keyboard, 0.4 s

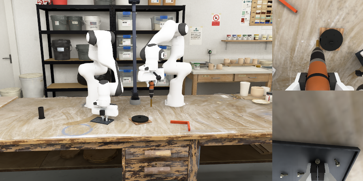R -229 603 1576, 1 100 0, 95 -1 -32, 1. L 108 347 1588, 0 100 -1, -89 0 -46, 32. Camera 618, 0 24 97, 100 0 0

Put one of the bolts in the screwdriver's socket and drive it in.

R> x1 L> x32
